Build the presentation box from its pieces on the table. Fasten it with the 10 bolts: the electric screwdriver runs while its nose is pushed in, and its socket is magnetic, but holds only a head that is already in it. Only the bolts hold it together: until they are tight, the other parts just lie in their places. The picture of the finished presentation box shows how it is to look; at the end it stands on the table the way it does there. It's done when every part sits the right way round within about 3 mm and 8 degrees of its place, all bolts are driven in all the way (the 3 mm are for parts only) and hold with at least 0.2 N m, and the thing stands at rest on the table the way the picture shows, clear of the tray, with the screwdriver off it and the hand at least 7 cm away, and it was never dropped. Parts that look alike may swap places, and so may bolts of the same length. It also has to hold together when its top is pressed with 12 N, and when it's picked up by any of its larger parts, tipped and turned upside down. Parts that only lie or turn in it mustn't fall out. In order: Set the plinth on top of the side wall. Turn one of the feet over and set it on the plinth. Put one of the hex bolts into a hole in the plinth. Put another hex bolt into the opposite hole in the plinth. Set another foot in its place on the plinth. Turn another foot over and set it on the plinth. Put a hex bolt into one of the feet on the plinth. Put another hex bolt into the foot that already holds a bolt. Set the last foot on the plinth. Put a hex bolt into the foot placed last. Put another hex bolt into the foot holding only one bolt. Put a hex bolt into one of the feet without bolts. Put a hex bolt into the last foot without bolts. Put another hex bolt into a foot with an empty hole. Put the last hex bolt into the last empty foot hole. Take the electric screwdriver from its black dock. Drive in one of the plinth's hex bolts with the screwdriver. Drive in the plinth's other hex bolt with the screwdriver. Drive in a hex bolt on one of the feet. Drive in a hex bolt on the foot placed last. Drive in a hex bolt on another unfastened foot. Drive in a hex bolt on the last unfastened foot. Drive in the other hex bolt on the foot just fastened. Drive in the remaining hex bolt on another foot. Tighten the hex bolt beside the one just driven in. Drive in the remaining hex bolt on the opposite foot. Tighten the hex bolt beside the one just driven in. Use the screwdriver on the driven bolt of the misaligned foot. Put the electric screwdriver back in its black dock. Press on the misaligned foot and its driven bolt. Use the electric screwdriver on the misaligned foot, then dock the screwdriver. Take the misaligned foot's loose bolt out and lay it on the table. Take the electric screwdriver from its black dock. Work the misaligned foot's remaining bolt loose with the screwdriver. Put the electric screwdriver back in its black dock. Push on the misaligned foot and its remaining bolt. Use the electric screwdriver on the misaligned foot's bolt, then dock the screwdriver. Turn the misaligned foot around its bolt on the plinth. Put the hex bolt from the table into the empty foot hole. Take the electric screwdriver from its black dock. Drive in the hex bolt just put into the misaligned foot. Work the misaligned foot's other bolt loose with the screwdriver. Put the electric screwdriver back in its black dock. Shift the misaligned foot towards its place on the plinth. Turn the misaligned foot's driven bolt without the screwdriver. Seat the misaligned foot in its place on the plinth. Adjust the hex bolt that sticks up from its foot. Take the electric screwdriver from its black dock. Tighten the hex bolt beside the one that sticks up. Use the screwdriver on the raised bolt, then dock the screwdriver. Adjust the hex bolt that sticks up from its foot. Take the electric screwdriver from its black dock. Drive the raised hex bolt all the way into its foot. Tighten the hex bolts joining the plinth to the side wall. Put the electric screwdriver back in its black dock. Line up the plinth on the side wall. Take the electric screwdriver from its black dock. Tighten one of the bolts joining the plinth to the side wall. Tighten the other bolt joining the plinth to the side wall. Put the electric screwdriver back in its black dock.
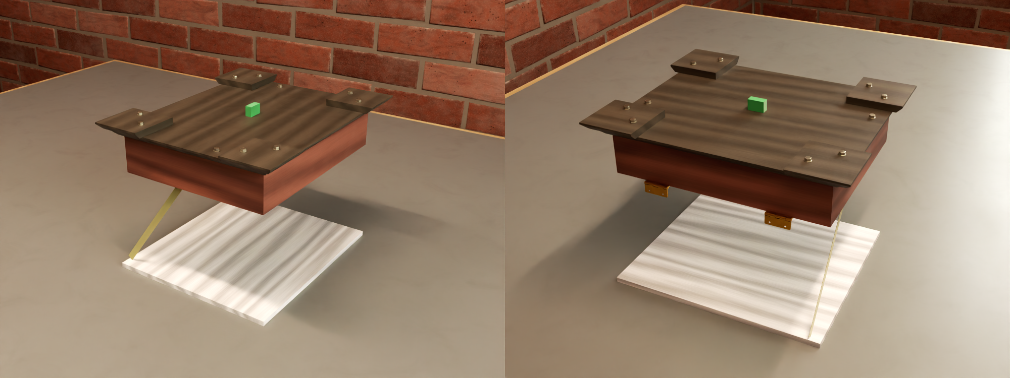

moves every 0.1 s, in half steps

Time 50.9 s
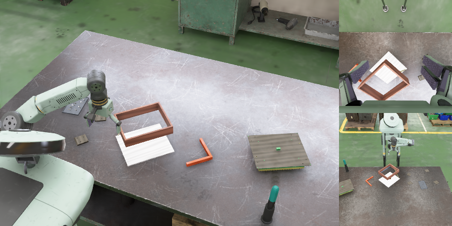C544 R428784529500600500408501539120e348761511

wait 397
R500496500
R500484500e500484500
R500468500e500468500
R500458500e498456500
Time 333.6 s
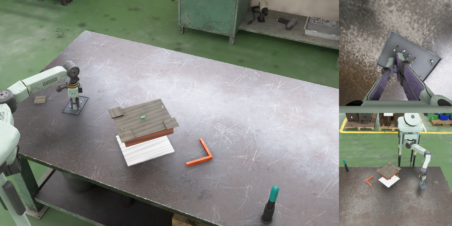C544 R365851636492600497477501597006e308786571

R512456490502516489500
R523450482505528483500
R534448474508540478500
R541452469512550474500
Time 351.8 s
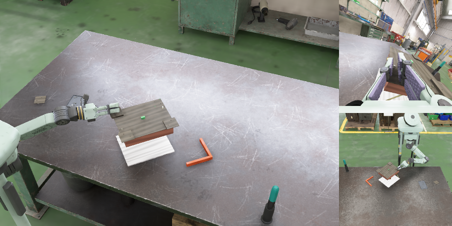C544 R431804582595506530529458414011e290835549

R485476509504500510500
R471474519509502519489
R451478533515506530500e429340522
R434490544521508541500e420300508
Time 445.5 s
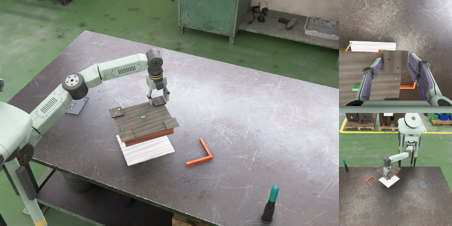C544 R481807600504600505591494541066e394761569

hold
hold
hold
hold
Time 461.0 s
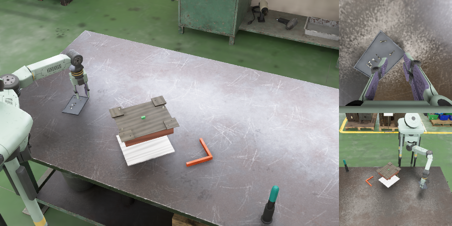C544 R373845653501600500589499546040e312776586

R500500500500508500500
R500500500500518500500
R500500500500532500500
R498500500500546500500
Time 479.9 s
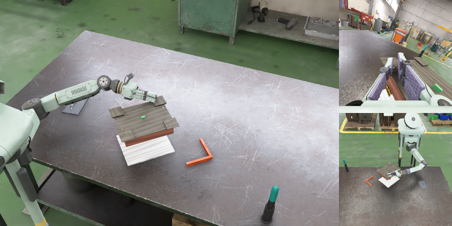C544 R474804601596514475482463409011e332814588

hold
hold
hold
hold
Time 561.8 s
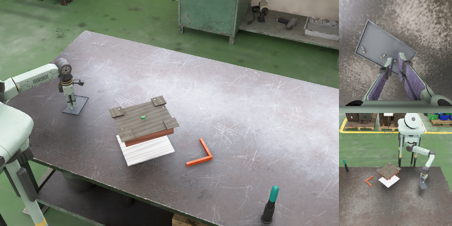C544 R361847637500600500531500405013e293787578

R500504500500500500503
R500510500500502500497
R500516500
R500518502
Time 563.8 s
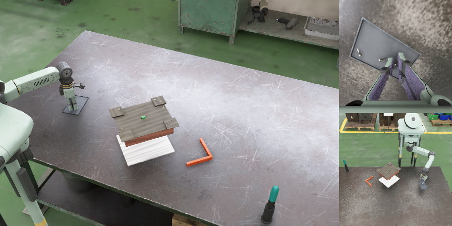C544 R361853637500600500529500404010e293790578

R500504500498500500495
R500504500500500500495
hold
hold
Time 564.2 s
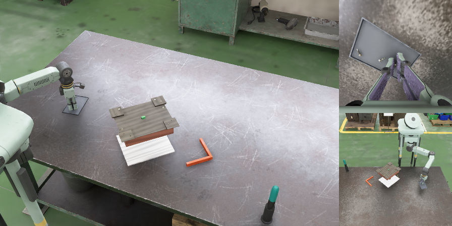C544 R361853637500600500529500404006e293790578

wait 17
R500496500
R500488498
R505474495500500498500
R512460488497500494500e498494498
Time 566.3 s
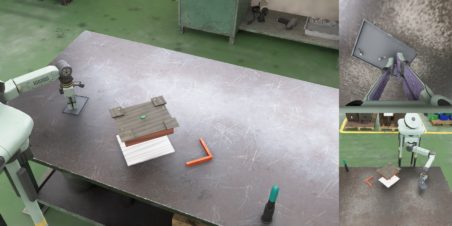C544 R362849636501600500529499404006e293789578

R522448476496502489500
R532444464493504485500
R546440451493506481500
R559438441490506475500
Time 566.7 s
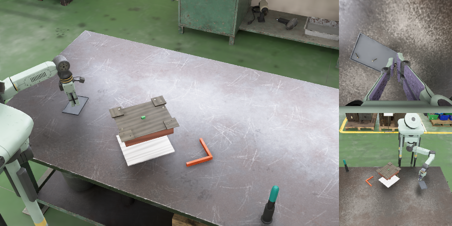C544 R370837628512599495526492404006e291787577

R564438434489506471500
R562440435489506471500
R564438434491508471500
R562440437491508473500
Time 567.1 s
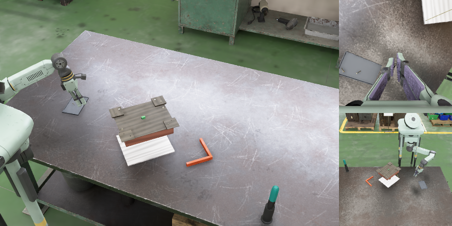C544 R382824614531594488518482403006e289789575

R562440437489506471500
R562440437489506471500
R560442437491506471500
R562442435491506471500
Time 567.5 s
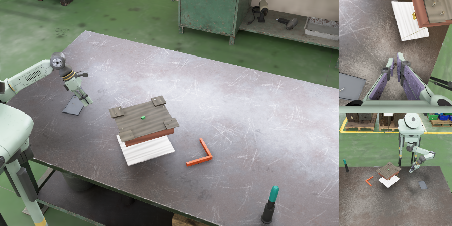C544 R395812601548585480510472404006e289791575

R564440434491506471500
R562440437491506471500
R562442437493506471500
R560440435493506471500
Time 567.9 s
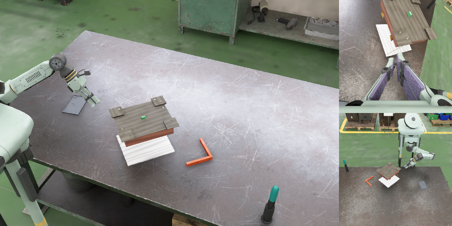C544 R408800588563573474500467406006e292795577

R560440435493504471500
R564438434493504469500
R564440436493504469500
R564444434493504469500
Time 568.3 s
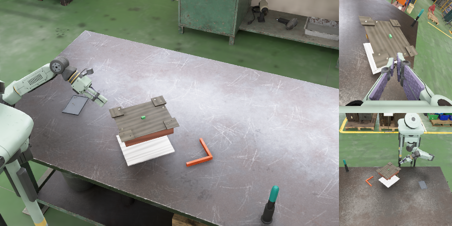C544 R420787574576557469490463408006e297798580

R562460435495504470500
R560480435495504470500
R562504435495504468500
R562524437495502468500
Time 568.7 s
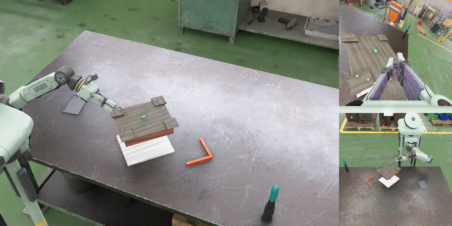C544 R433784560585539465480463410006e302805582

R564540434495502470500
R562548435495502470500e535586490
R557552440495502472500
R548550447496502476500
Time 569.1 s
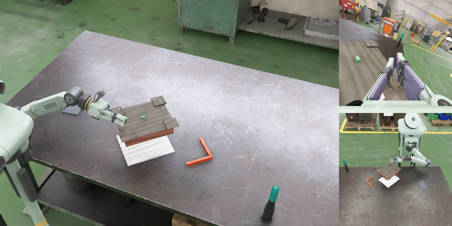C544 R445793547590520462471464411006e309821580

R536544459497500484500
R524538474498500490500
R512526488499500494500
R504516497
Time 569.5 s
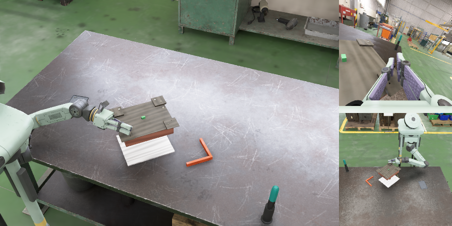C544 R449800542591513462468465412006e312830577

R500510500
hold
hold
hold
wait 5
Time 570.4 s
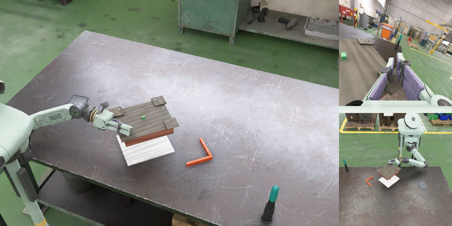C544 R449801542591514462468465412006e312831576

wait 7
R500504500
R500506500
R500510500498498500500
R498510502
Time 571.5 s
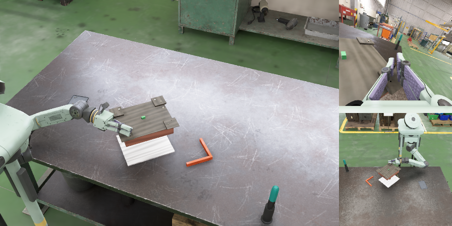C544 R449802542592513462469464412006e312832576

R498508500498500502500
R500506500
R500504500
R500504500
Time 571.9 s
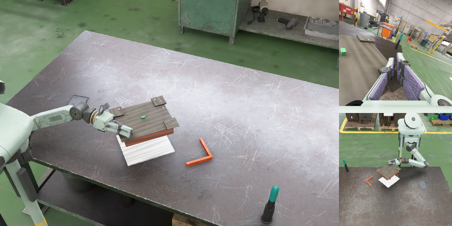C544 R449803542591514462469463412006e311832575

hold
R500504500
hold
hold
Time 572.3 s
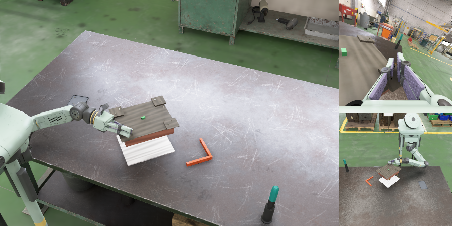C544 R449803542591514462469464412006e311833575

hold
hold
hold
hold
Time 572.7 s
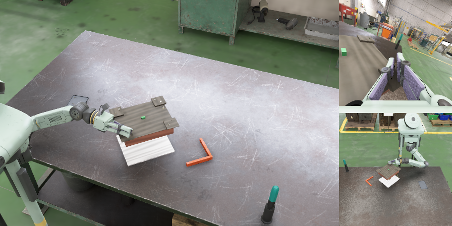C544 R449803542591514462469463412006e311833575

hold
hold
hold
hold
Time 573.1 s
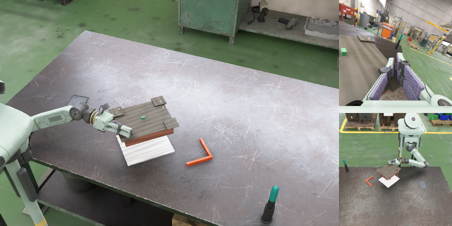C544 R449803542591514462469463412006e311833575

hold
hold
hold
R502502500
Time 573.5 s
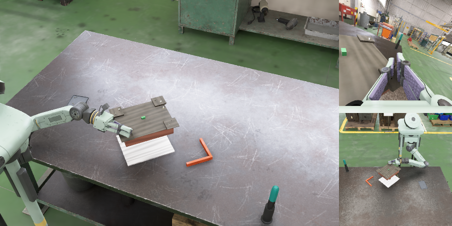C544 R449803542591514462469463412006e311833575

hold
R502500500
hold
hold
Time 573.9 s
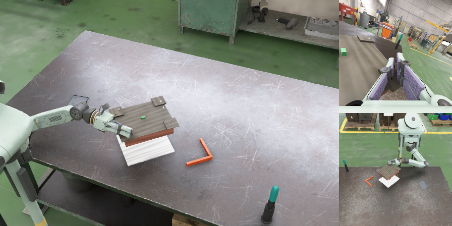C544 R449803542591514462469463412006e311833575

hold
R500502502
R498502502
hold
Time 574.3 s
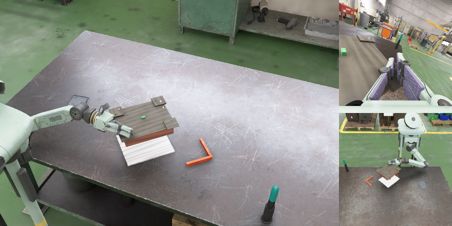C544 R449803542591514462469464412006e311833575

hold
R498502500
hold
hold
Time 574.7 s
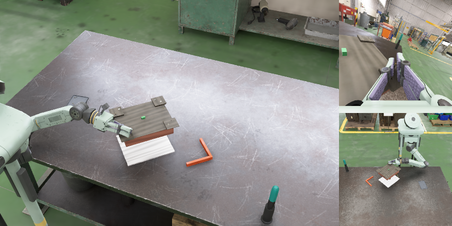C544 R449803543591514462469463412006e311833575

R500500498
hold
R502500498
R502500498
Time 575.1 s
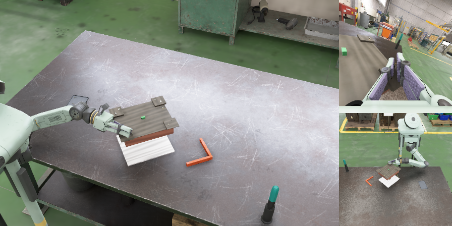C544 R449803542591514462469463412006e311833575

R504500497
R502500500
hold
R498502502
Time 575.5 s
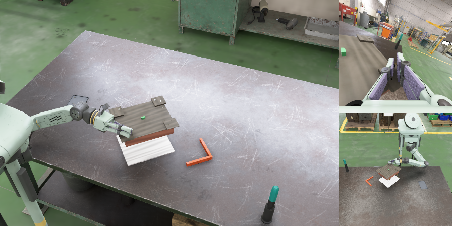C544 R449803542591514462469463412006e311832575

hold
hold
hold
hold
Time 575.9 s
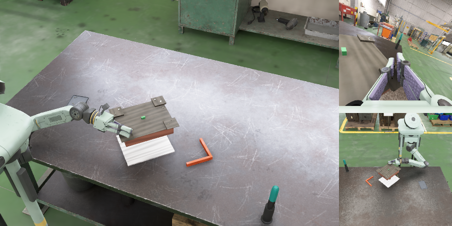C544 R449804542591514462469463412006e311833575

hold
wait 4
R500502500
hold
R500502500
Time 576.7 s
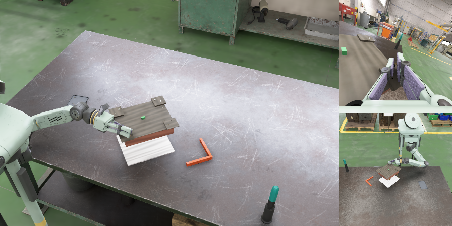C544 R449804542591514462469463412006e311833575

hold
hold
hold
hold
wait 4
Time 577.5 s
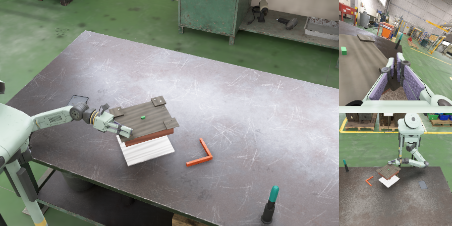C544 R449804542591514462469463412006e311833575

R500502500
hold
R500502500
hold
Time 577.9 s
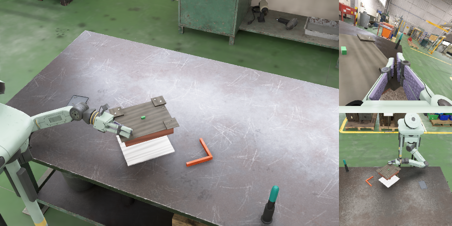C544 R449804542591514462469463412006e311833575

hold
hold
hold
hold
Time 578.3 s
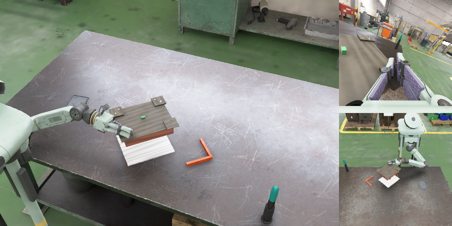C544 R449804542591514462469463412006e311833575

hold
hold
hold
R500502500500500500505
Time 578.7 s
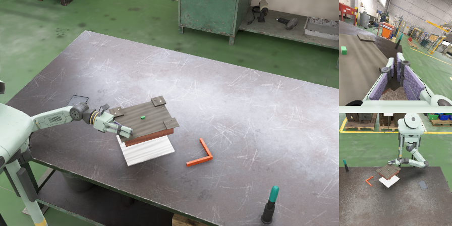C544 R449804542591514462469463412006e311833575

hold
hold
hold
hold
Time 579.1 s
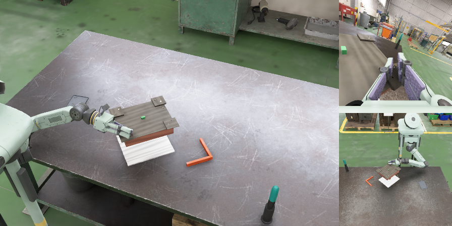C544 R449804542591514462469463412011e311833575

hold
hold
hold
hold
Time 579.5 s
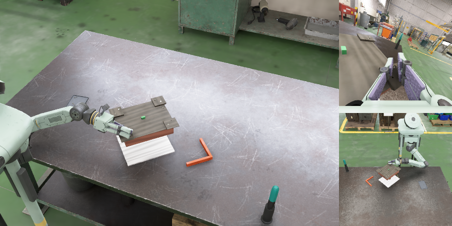C544 R449804542591514462469463412011e311833575

hold
hold
hold
hold
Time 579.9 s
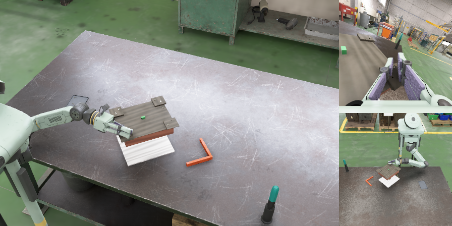C544 R449804542591514462469463412011e311833575

hold
hold
hold
hold
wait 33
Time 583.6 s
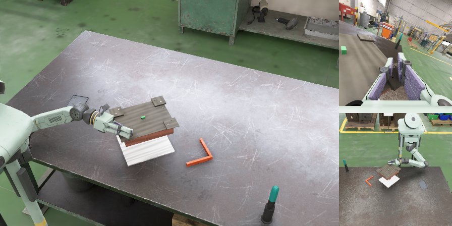C544 R449804542591514462469463412011e311833575

hold
hold
hold
hold
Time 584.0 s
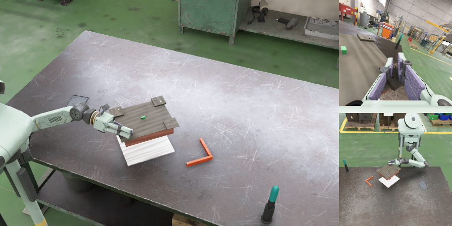C544 R449804542591514462469463412011e311833575

hold
hold
hold
hold
hold
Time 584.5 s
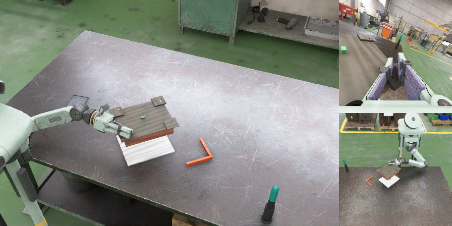C544 R449804542591514462469463412011e311833575

hold
hold
hold
hold
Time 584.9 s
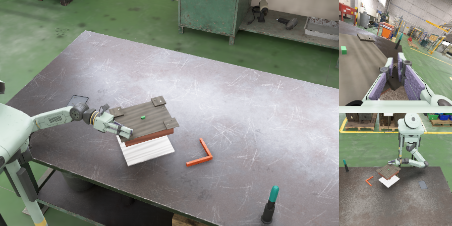C544 R449804542591514462469463412011e311833575

hold
hold
hold
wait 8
R500498500
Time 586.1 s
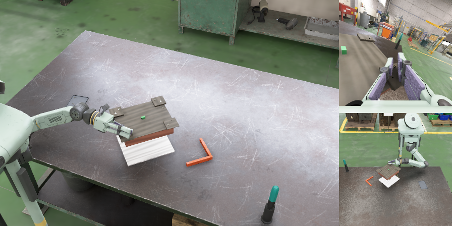C544 R449804542591514462469463412011e311833575

R500492500
R500484502
R491474510497498505500
R483468519492498512504
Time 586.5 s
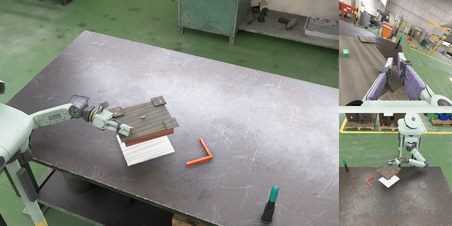C544 R448801544591516462471461413011e311831576

R468464536485496521500
R456466552478492528500
R442472567474488537497
R436478574471488542500
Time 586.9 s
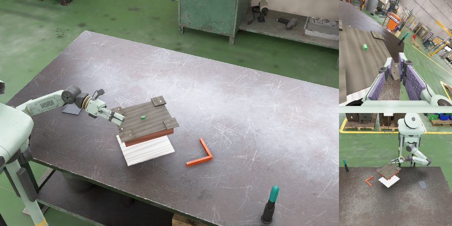C544 R438794555589530465486444419013e305819579

R432484579469486544500
R434492576469482544500
R436506574471480544500
R436520574473478541500
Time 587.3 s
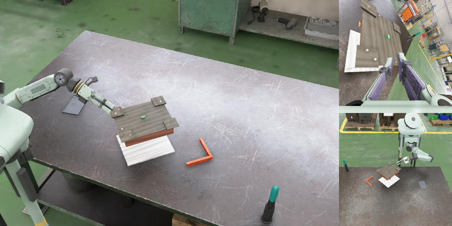C544 R425794571581549467516428433013e296805578

R436538576473474543500
R438548574475472543500
R437554572477472543500
R437554572478470540500
